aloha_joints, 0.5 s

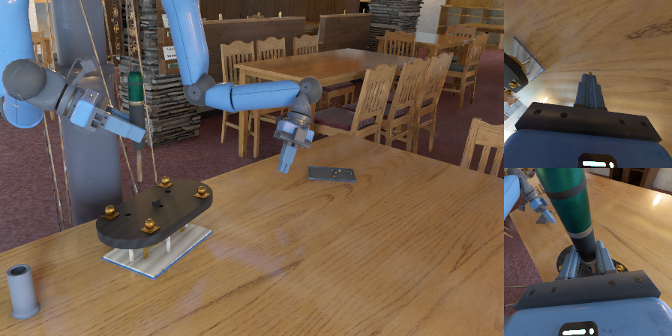R joints 6 -7 126 57 -89 125, 449 -68 283, 38 80 -47, 90 -43 -1, 30. L joints 39 4 97 27 -110 -51, 409 358 96, 13 -45 -88, 36 85 -38, 2. Torso joints 724. Base. Camera 1291 -403 573, -74 55 -38, 58 81 3
[0.678, 0.077, 1.684, 0.468, -1.921, -0.887, 0.02, 0.110, -0.123, 2.207, 0.996, -1.550, 2.181, 0.32, 0.724, 0.000, 0.000, 0.000]

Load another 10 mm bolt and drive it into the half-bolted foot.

[0.545, -0.021, 1.794, 0.736, -1.914, -0.097, 0.00, -0.030, -0.075, 2.259, 0.924, -1.510, 2.325, 0.00, 0.724, 0.000, 0.000, 0.000]
